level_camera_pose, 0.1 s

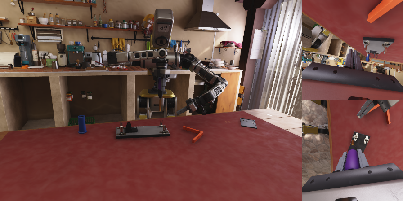R 66 256 1113, 0 100 -6, 62 -5 -79, 30. L 191 412 1121, -77 59 25, -29 2 -96, 2. Base. Camera 1274, 1 29 96, 100 -3 0
R517564528500600494562495421030 L548603530423559525471502404002 B500500500

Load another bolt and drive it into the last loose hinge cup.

R527563532500600498562498421000 L545605531423559524471501404000
